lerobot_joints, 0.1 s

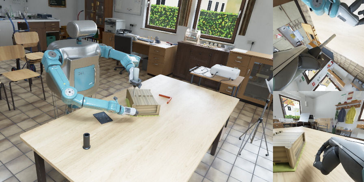R joints 61 13 -73 61 94 -24 4, 575 79 71, -17 66 -73, 89 42 17, 0, tips 18 39 106, 20 51 108, 7 44 66. L joints 89 23 -73 96 32 -59 -40, 663 35 352, 93 23 -29, -14 94 31, 0, tips 36 -65 101, 19 -34 73, 5 -34 72. Torso joints 289. Base. Camera 1308 -998 841, -51 76 -40, 80 59 10
{"right_j1.pos": 61.3, "right_j2.pos": 12.7, "right_j3.pos": -72.8, "right_j4.pos": 60.7, "right_j5.pos": 93.7, "right_j6.pos": -23.8, "right_j7.pos": 4.2, "right_grip.pos": 0, "right_thumb_x.pos": 17.6, "right_thumb_y.pos": 38.7, "right_thumb_z.pos": 106.1, "right_index_x.pos": 19.7, "right_index_y.pos": 51.3, "right_index_z.pos": 107.9, "right_middle_x.pos": 6.6, "right_middle_y.pos": 44.0, "right_middle_z.pos": 66.0, "left_j1.pos": 88.9, "left_j2.pos": 22.6, "left_j3.pos": -73.1, "left_j4.pos": 96.0, "left_j5.pos": 32.4, "left_j6.pos": -59.5, "left_j7.pos": -39.9, "left_grip.pos": 0, "left_thumb_x.pos": 36.3, "left_thumb_y.pos": -65.5, "left_thumb_z.pos": 101.0, "left_index_x.pos": 19.1, "left_index_y.pos": -34.0, "left_index_z.pos": 72.9, "left_middle_x.pos": 5.3, "left_middle_y.pos": -33.9, "left_middle_z.pos": 71.8, "t1.pos": 288.6, "forward.pos": 0.0, "left.pos": 0.0, "turn_left.pos": 0.0}

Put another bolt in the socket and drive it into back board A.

{"right_j1.pos": 57.7, "right_j2.pos": 13.0, "right_j3.pos": -66.2, "right_j4.pos": 61.2, "right_j5.pos": 100.3, "right_j6.pos": -23.3, "right_j7.pos": -0.1, "right_grip.pos": 0, "right_thumb_x.pos": 17.7, "right_thumb_y.pos": 41.4, "right_thumb_z.pos": 104.9, "right_index_x.pos": 20.1, "right_index_y.pos": 48.4, "right_index_z.pos": 106.0, "right_middle_x.pos": 6.6, "right_middle_y.pos": 44.6, "right_middle_z.pos": 66.2, "left_j1.pos": 88.9, "left_j2.pos": 23.3, "left_j3.pos": -72.8, "left_j4.pos": 96.1, "left_j5.pos": 34.5, "left_j6.pos": -57.5, "left_j7.pos": -41.7, "left_grip.pos": 0, "left_thumb_x.pos": 33.4, "left_thumb_y.pos": -69.6, "left_thumb_z.pos": 99.8, "left_index_x.pos": 20.6, "left_index_y.pos": -43.9, "left_index_z.pos": 53.9, "left_middle_x.pos": 5.8, "left_middle_y.pos": -41.9, "left_middle_z.pos": 53.8, "t1.pos": 288.7, "forward.pos": 0.0, "left.pos": -0.2, "turn_left.pos": 0.0}
